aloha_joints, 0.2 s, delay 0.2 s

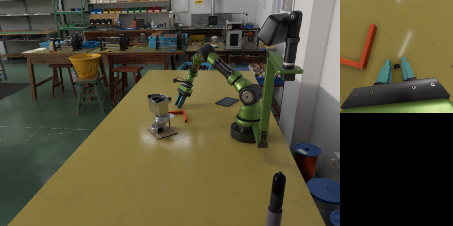R joints 30 53 -34 84 42 79 34, 391 -334 25, 40 27 -87, 56 -83 0, 28. Camera 173 1244 648, 16 -91 -39, -99 -16 -4
[0.531, 0.930, -0.592, 1.465, 0.728, 1.371, 0.592, 0.30]

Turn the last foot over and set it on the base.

[0.324, 0.963, -0.747, 1.419, 0.568, 1.290, 0.858, 0.30]
